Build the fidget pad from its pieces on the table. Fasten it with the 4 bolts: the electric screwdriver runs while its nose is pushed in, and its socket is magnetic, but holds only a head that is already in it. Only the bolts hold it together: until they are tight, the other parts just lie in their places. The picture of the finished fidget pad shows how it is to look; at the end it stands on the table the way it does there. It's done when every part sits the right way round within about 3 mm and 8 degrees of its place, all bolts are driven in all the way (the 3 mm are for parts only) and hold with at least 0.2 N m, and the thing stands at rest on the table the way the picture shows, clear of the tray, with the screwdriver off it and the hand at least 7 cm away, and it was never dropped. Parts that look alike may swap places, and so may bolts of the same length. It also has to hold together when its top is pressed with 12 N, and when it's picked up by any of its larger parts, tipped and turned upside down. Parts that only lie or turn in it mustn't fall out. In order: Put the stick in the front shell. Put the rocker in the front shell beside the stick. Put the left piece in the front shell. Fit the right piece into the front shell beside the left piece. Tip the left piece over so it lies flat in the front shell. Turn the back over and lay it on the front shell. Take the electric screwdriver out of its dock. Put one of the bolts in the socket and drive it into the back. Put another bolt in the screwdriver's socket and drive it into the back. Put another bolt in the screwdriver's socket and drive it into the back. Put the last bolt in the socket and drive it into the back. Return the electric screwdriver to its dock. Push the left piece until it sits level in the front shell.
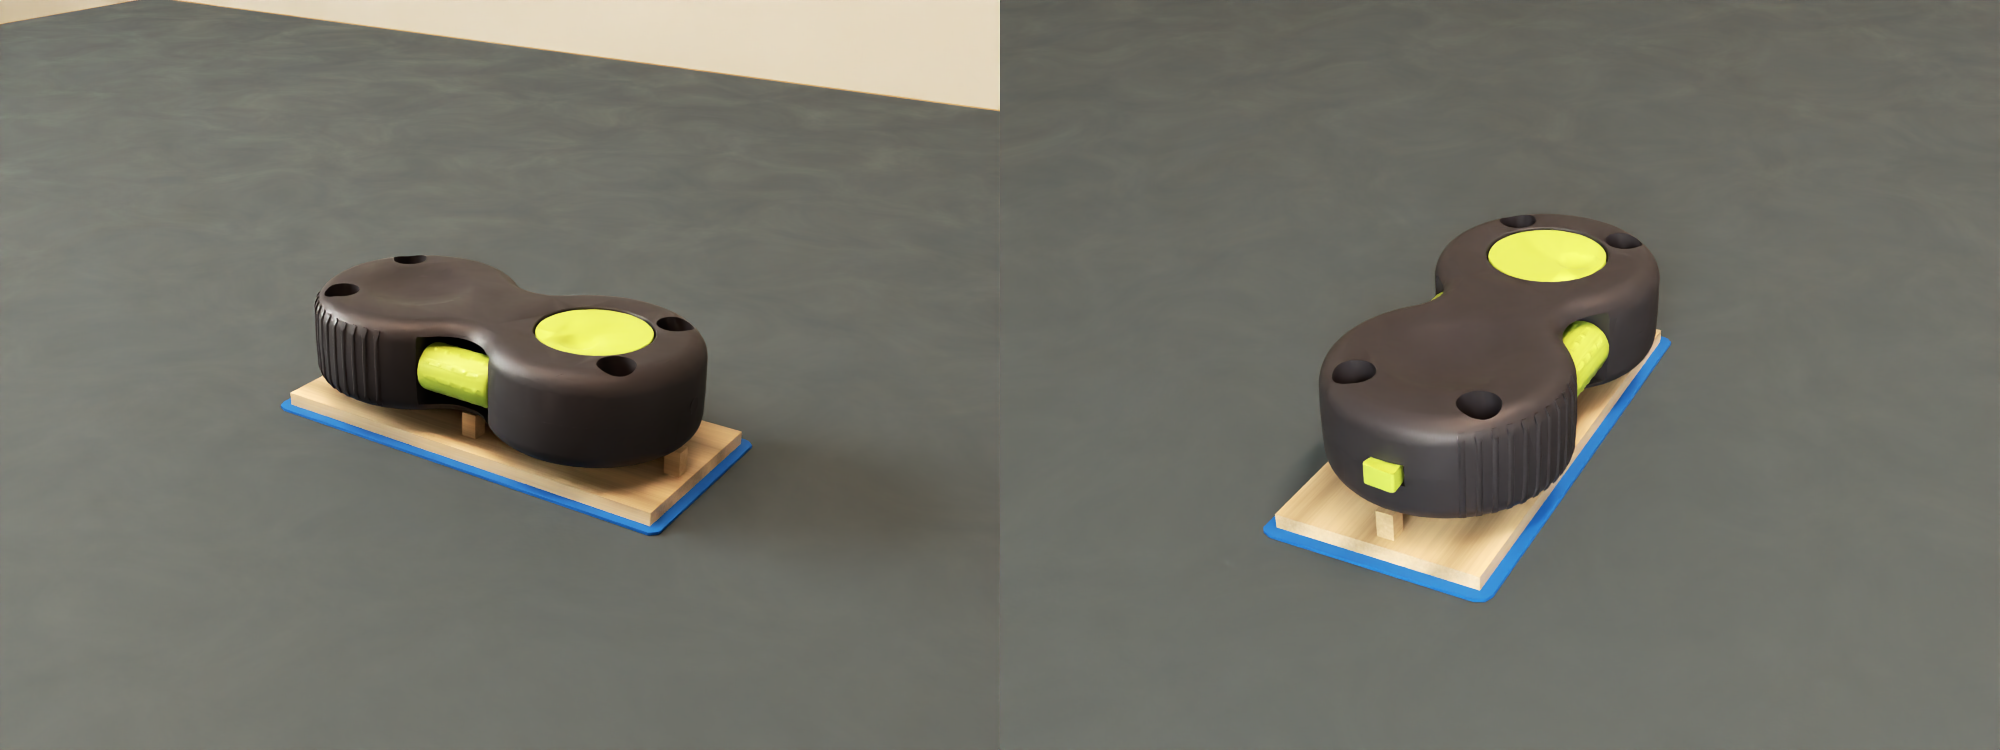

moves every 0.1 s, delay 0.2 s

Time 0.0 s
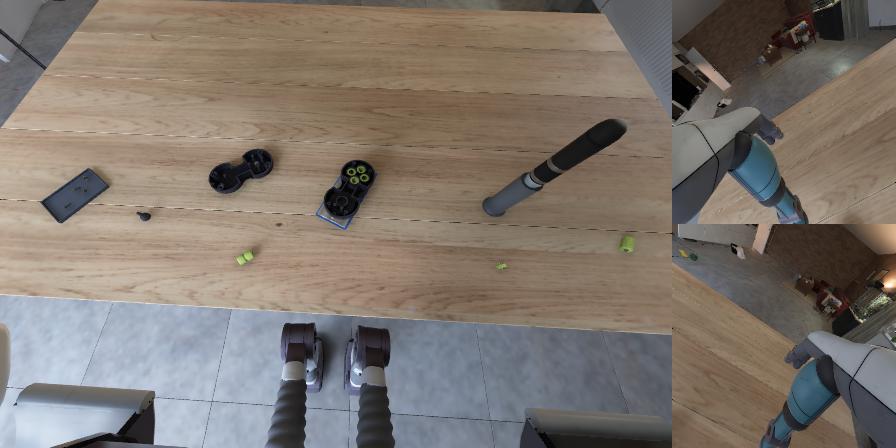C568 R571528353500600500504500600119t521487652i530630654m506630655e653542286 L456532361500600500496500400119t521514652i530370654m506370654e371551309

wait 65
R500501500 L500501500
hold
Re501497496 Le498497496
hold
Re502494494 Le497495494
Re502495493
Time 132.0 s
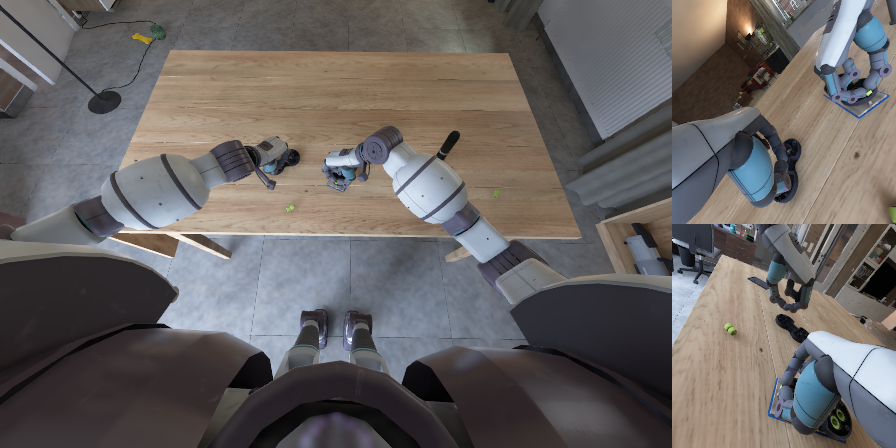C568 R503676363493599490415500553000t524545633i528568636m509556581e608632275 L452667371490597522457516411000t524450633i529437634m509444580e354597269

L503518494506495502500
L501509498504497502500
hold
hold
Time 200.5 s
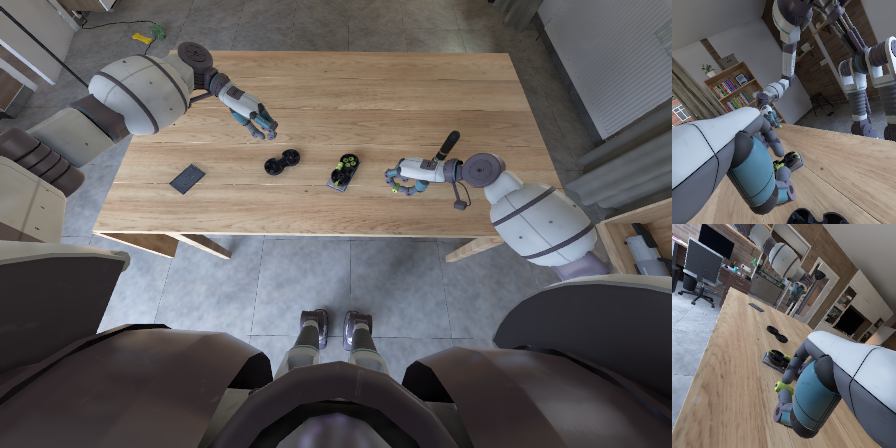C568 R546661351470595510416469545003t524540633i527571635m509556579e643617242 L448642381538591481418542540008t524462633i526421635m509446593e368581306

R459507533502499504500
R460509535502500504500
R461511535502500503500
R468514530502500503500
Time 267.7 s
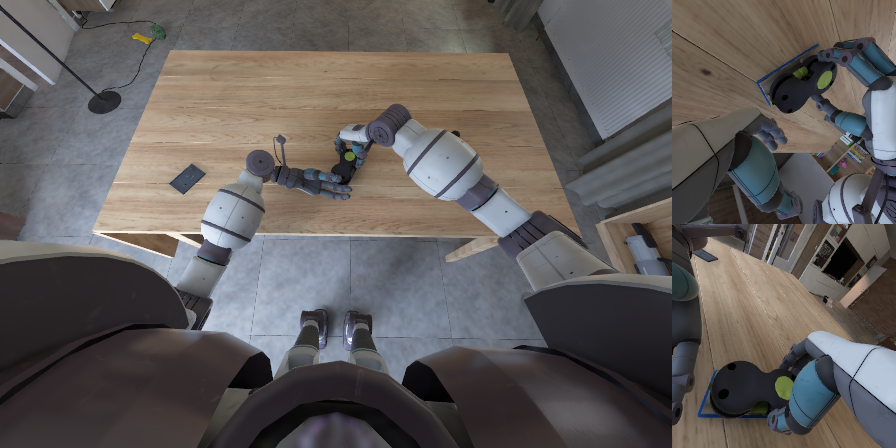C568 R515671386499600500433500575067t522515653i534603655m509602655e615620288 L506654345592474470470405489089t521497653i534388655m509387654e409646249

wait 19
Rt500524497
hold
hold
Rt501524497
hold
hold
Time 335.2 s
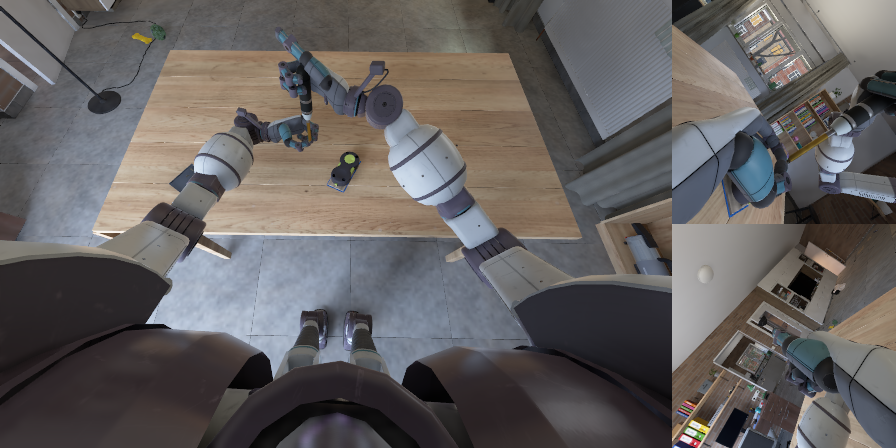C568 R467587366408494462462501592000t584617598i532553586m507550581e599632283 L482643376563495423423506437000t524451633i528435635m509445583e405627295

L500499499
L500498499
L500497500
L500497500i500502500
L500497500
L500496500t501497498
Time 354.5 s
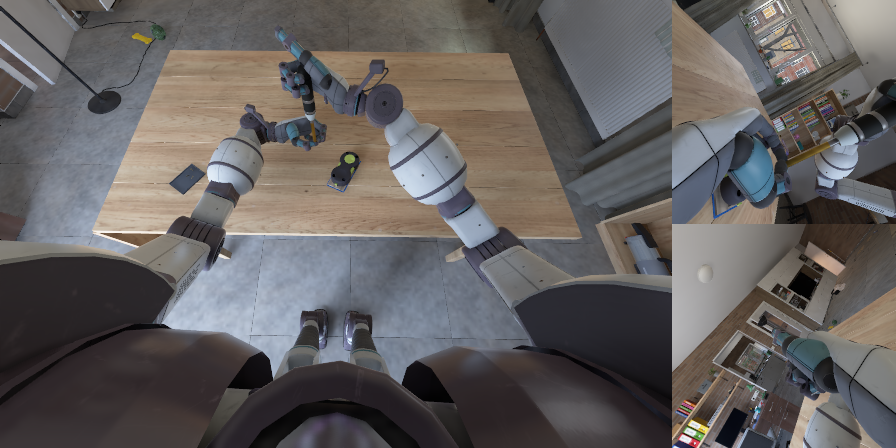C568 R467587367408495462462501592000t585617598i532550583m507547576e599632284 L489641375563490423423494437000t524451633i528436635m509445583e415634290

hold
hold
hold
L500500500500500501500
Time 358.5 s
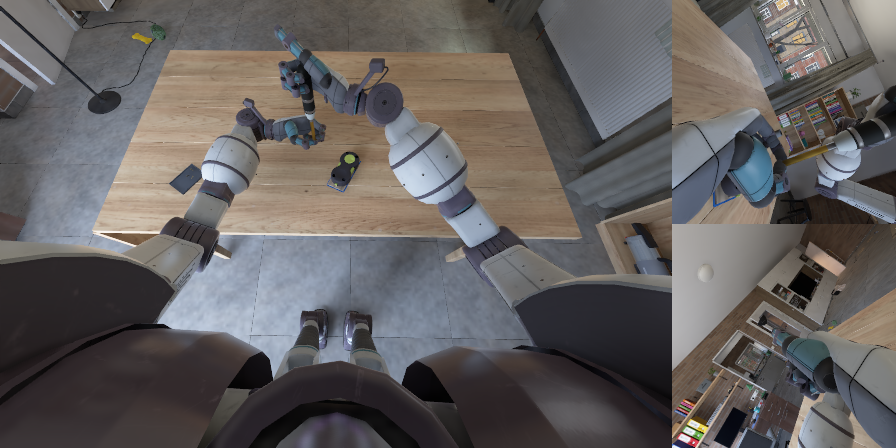C568 R467587367408495462462500592000t585617598i531550583m507547576e599632284 L488639374564490424423487437000t522450633i528435635m509446586e412633289

hold
Le526512495
hold
L501499499500500503500
L499497500500500505500t504497498
L499498500498500502500t504497499
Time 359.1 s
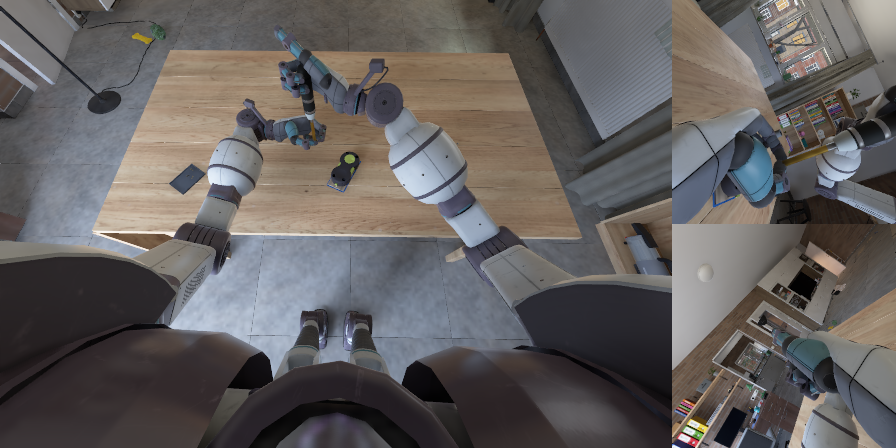C568 R467587367408495462462501592000t585617598i531550583m507546576e599632284 L488639374564490424423487437000t522450633i528435635m509446586e419637288

L499500499496500498500
L501499499497500495500
R501501500 L502498500501500494500
L501498501505500496500
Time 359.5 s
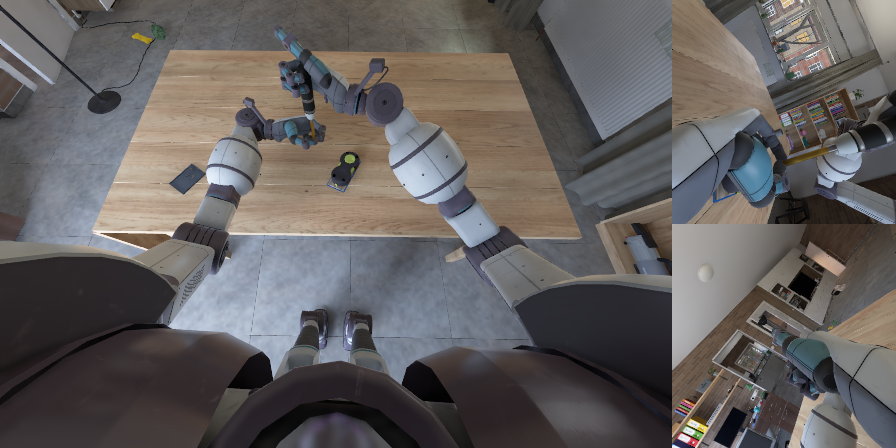C568 R467587367408495462462500592000t585617598i531550583m507546576e600632284 L488639374564488424423484438000t522450633i528435635m509446586e418636288

Ri501501496 L500498501507500499500
L499498500506500503500
L499498500504500506500t504496498i501504498
Rm500502495 L499498499499500507500t503496498i501505498m500500499
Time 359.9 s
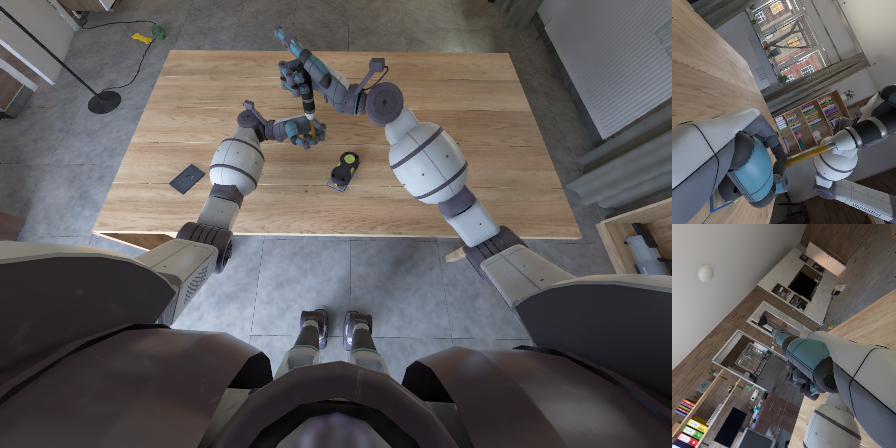C568 R467586367408495462462500592000t585617598i532550583m507546576e599632284 L489639375563490423423492437000t522450633i528435635m509446586e420637288

L499499499495500506500i501505497m500500498
L499499499493500502500t503497499i500504498
Ri500501496 L500499499495500498500m500499500
L501498500499499497500i501504498m500500501
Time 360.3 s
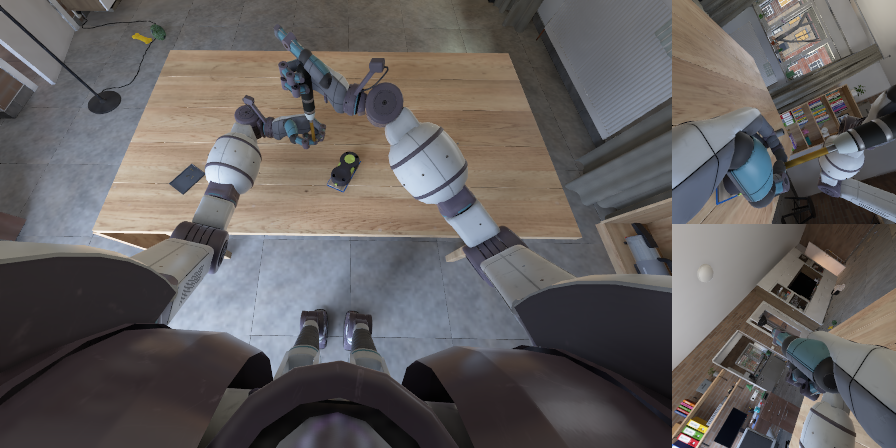C568 R467586367408495462462501592000t585617598i532550583m507546575e599632284 L488639374564493423423484438000t521450633i528435636m509446585e417636288

L501498500504499498500
L500498500504500499500m500500501
hold
hold
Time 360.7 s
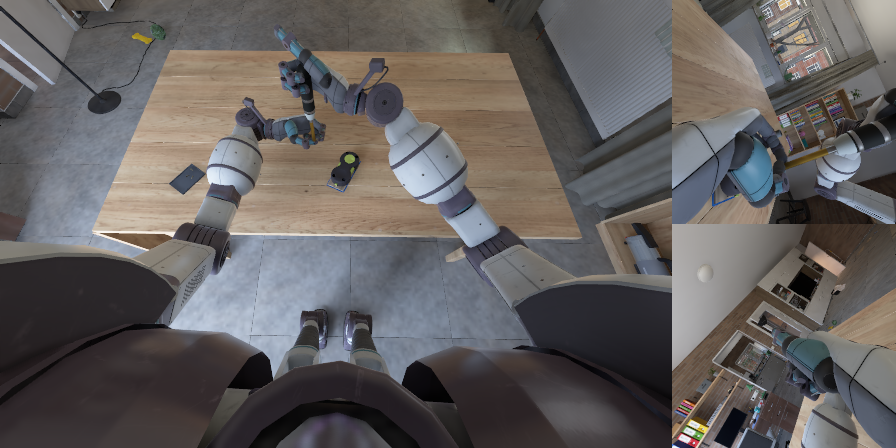C568 R467586367408495462462501592000t585617598i532550582m507546575e599632284 L488639374564490424423487437000t521450633i528436636m509446586e419637288

Ri500501496
Le510504498
hold
Rm500502495 L501500499
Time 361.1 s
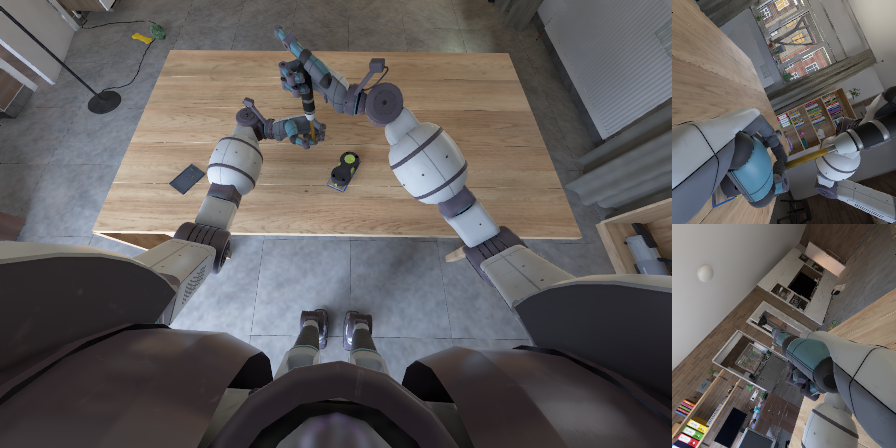C568 R467586367408495462462501592000t585617598i532549582m507546575e599632284 L488639374564490423423487438000t521450633i528436636m509445586e419636288

L500500500
L500502500m500500499
L500503500
L501504500
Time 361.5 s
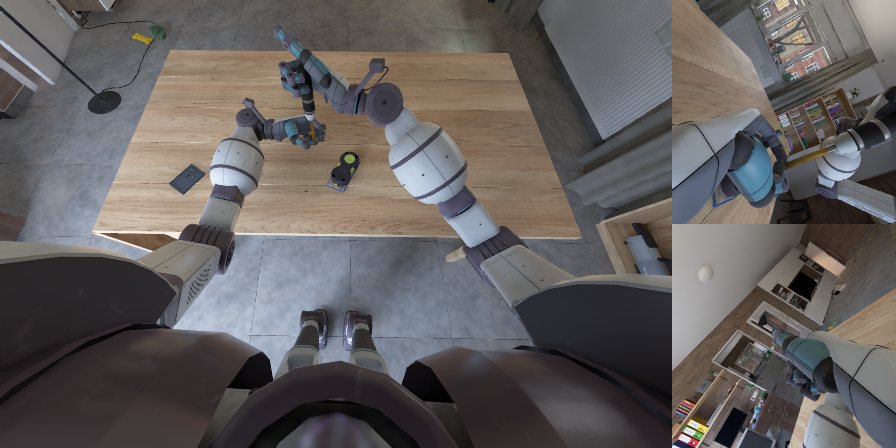C568 R467586367408495462462501592000t585617598i531549582m507545574e599632284 L488639374564490423423487438000t521450633i528436636m509445586e422638288

L500505500m500500499
Ri501501496 L500505500
L500505500m500500499
L500506499m500500499
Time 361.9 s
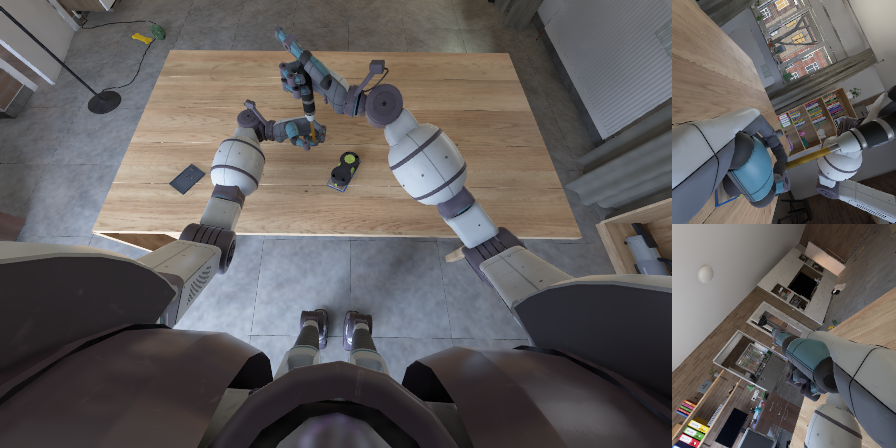C568 R467587367408494462462501592000t585617598i531549582m507545574e599632283 L488641375564491423423487438000t522450633i528436635m509445585e422637288

Ri500501496m500503495 L500506499
L500505499m500500499
L500503500
L500502500
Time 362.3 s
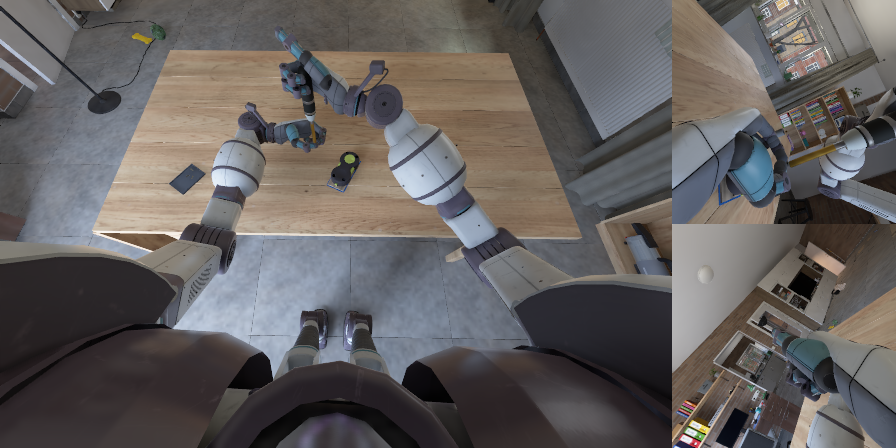C568 R467587367408494462462501592000t585617598i532549581m507545573e599632283 L489643374564491423423487437000t522450633i528436635m509445584e422638288

hold
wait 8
L497500500500500501500
L494501499500500502500
L490501499500500504500
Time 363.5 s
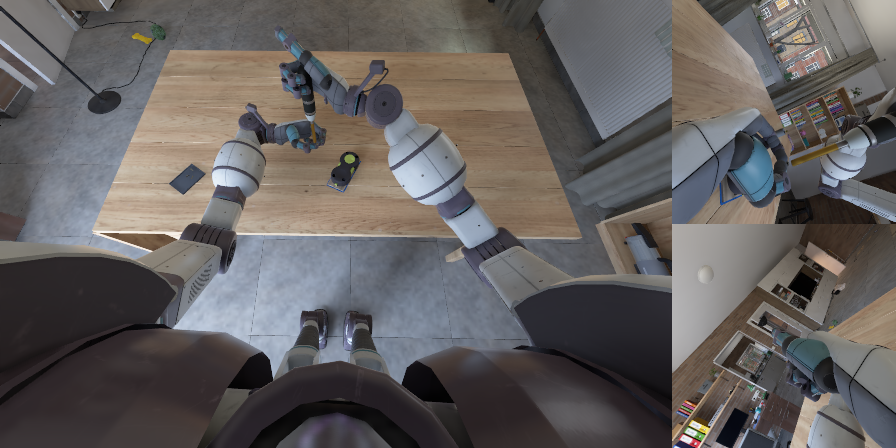C568 R467587367408494462462501592000t585617598i531549581m507545573e599632283 L489644374564491423423487438000t522450633i528436635m509445583e422637288

L489501499499500505500
L489501499500501505500
L492501499500501503500
L495501500500500502500
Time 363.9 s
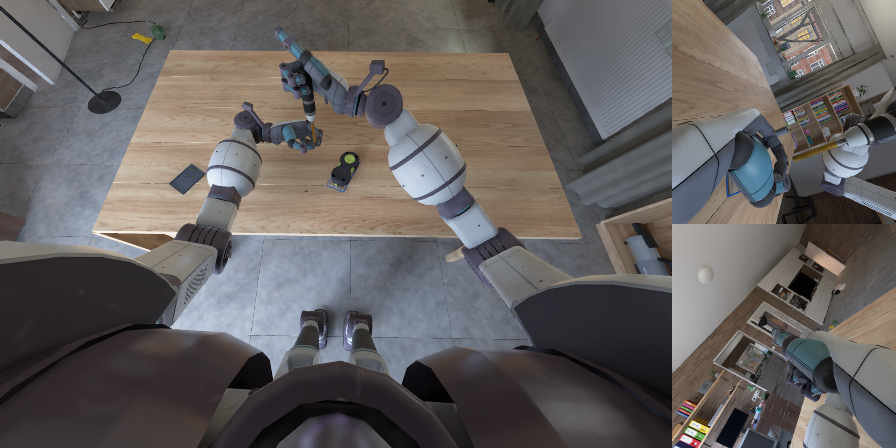C568 R467587367408494462462501592000t585617598i531549581m507545573e599632283 L485644374564493424424483438000t522450633i528436635m509445583e419637288

Lt501496498
hold
hold
hold
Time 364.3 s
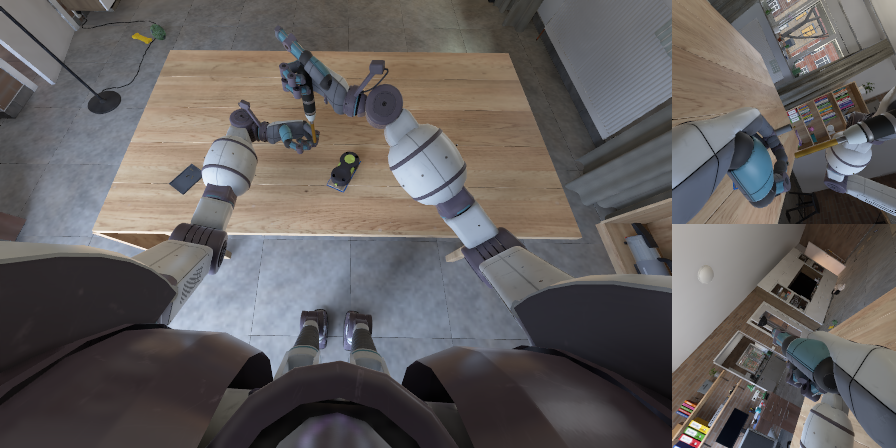C568 R467587367408494462462501592000t585617598i531549581m507545573e599632283 L483645374564495423424480438000t522450633i528436635m509445583e417636288

hold
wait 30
L502499500501500497500
L503499500503500494500
L506500500505500491500
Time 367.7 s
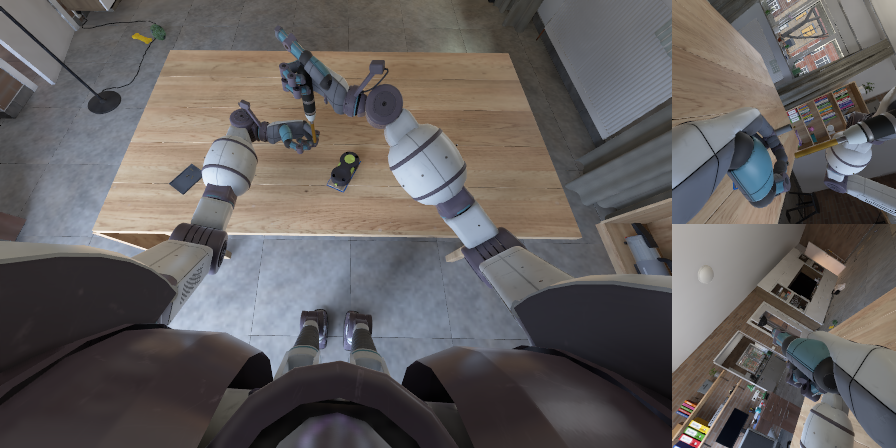C568 R467587367408494462462501592000t585617598i531549581m507545573e599632283 L483645374564495423424480438000t522450633i528436635m509445583e417636288

L507500500507500489500
L508501500507500487500
L507500500507500487500
L505499500506500490500
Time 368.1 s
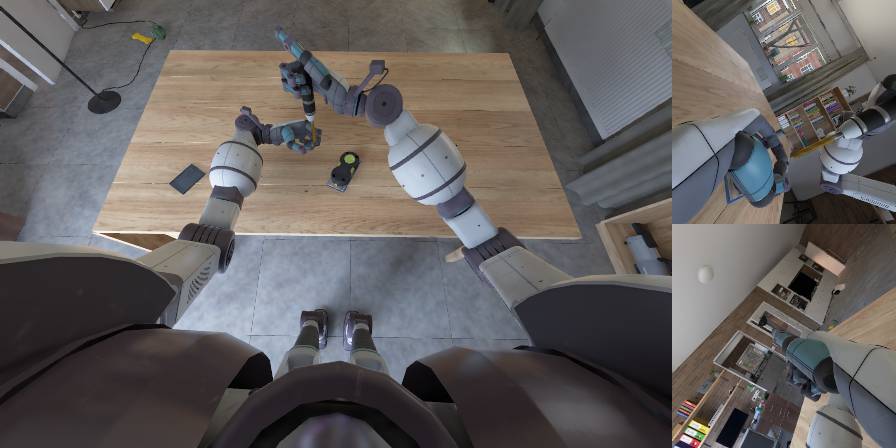C568 R467587367408494462462501592000t585617598i531549581m507545573e599632283 L486645374563492423423499437000t522450633i528436635m509445583e424637289

L503496500504500493500
L501495500502500496500
L501496500
hold
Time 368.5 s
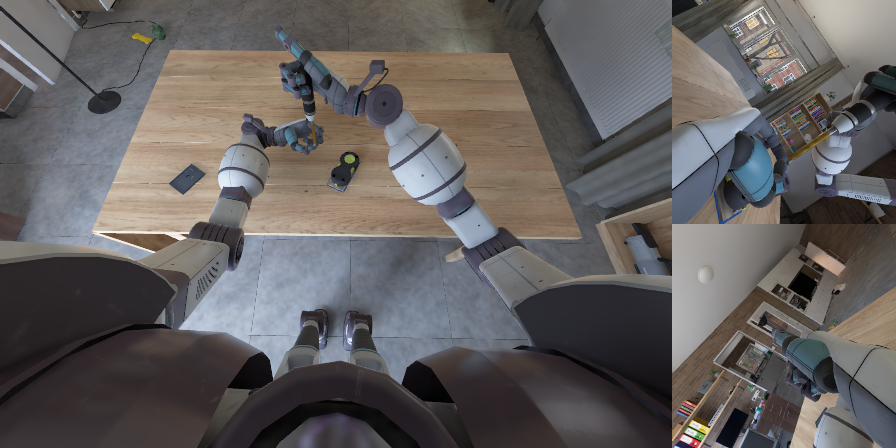C568 R467587367408494462462501592000t585617598i531549581m507545573e599632283 L487644374562491422423511437000t522450633i528436635m509445583e427638290

hold
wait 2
L500499499
hold
L500498500
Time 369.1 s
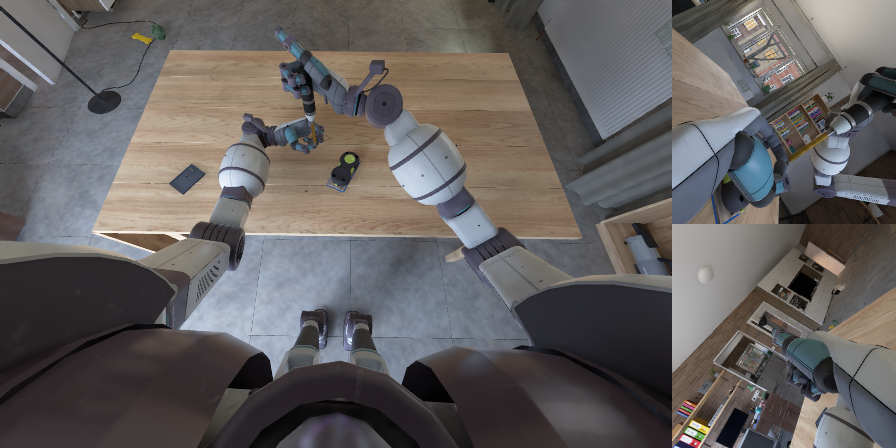C568 R467587367408494462462501592000t585617598i531549581m507545573e599632283 L487643374562490422423511437000t522450633i528436635m509445583e428638290

L500497501
L501497501
L501497500
L501496500
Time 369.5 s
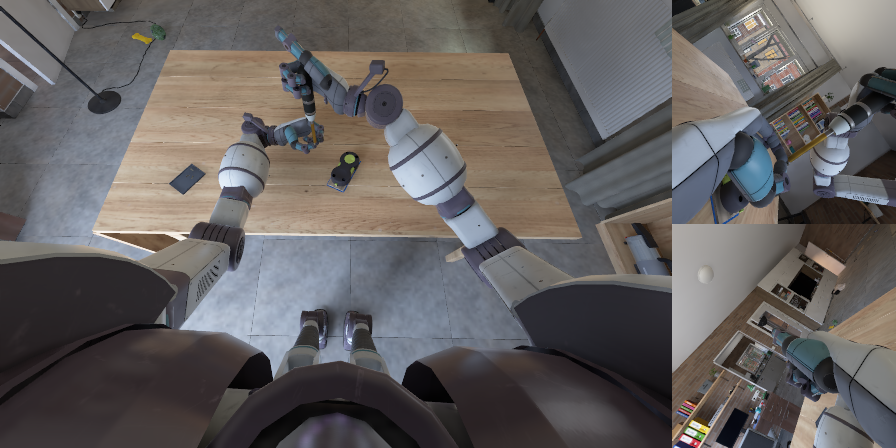C568 R467587367408494462462501592000t585617598i531549581m507545573e599632283 L487642374562490422423511437000t522450633i528436635m509445583e428638290

L500496500
L500497500
R500500500 L500500500
hold
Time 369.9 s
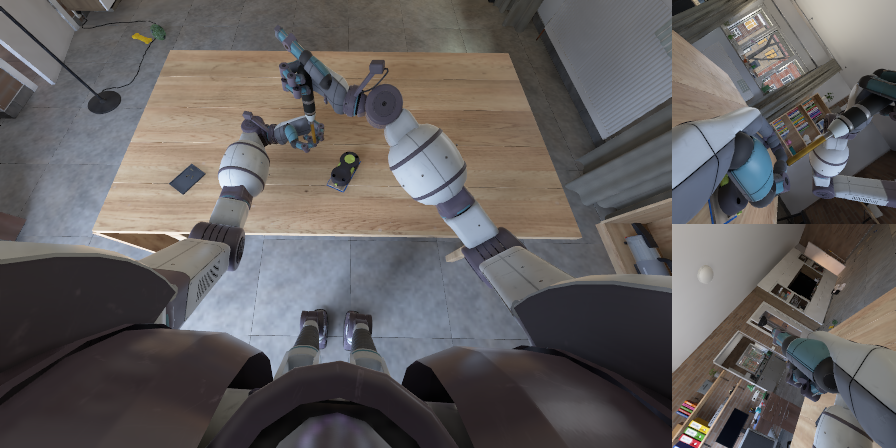C568 R467587367408494462462501592000t585617598i531549581m507545573e599632283 L487641374562490422423511437000t522450633i528436635m509445583e428638290

hold
hold
hold
hold
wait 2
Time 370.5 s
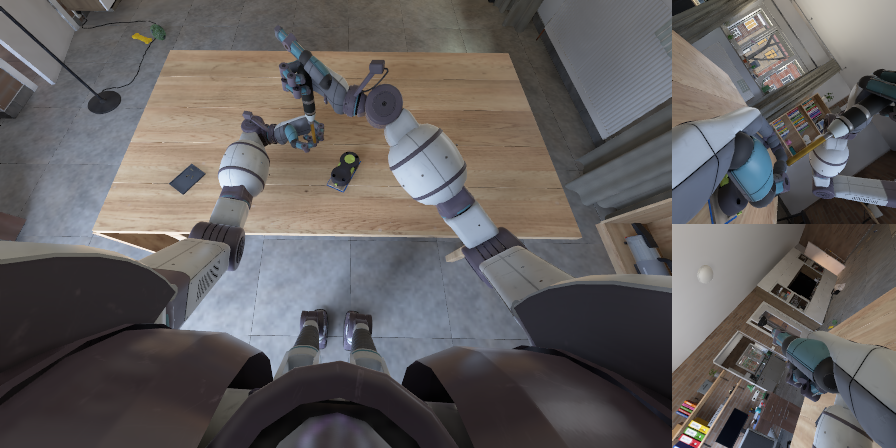C568 R467587367408494462462501592000t585617598i531549581m507545573e599632283 L487641374562490422423511437000t522450633i528436635m509445583e428638290

L499500499
hold
L500499498
hold
L502499500
L502499502
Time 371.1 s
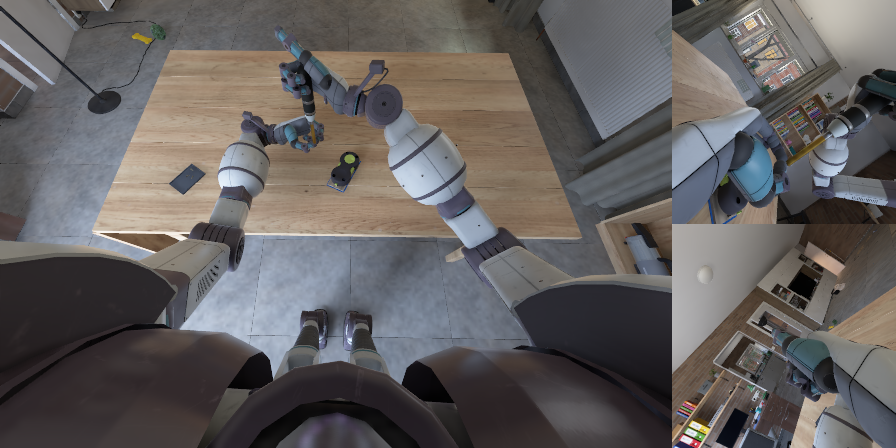C568 R467587367408494462462501592000t585617598i531549581m507545573e599632283 L487641374562490422423511437000t522450633i528436635m509445583e428638289

L501499502
L500500502499500502500
L499500500496500505500
L499500499493501508500
